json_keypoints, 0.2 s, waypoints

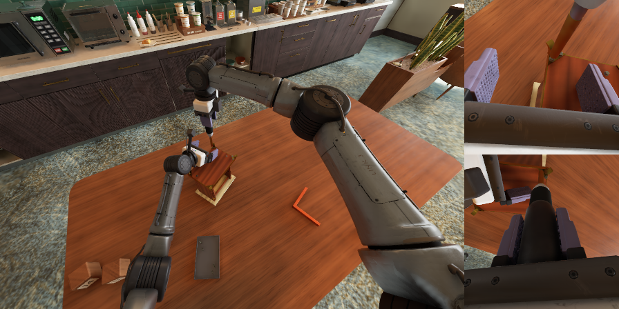R 668 -162 367, 0 1 -100, 73 -69 0, 34. L 665 -124 212, 49 -74 -46, -83 -56 0, 94. Base. Head -27 54. Camera 225 -33 766, 52 -27 -81, -45 -89 0
{"right": {"points": [667.4, -162.8, 487.0, 648.2, -143.3, 367.0, 687.8, -180.7, 367.0]}, "left": {"points": [606.1, -35.5, 266.9, 617.9, -156.0, 212.3, 712.7, -92.7, 212.1]}, "base": [0.0, 0.0, 0.000], "head": [-0.471, 0.942]}

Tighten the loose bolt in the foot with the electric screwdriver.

{"right": {"points": [667.3, -162.8, 487.9, 660.7, -155.0, 367.9, 675.3, -168.8, 367.9]}, "left": {"points": [605.9, -35.8, 266.1, 617.9, -156.1, 211.0, 712.7, -92.7, 211.3]}, "base": [0.1, 0.0, 0.000], "head": [-0.473, 0.941]}
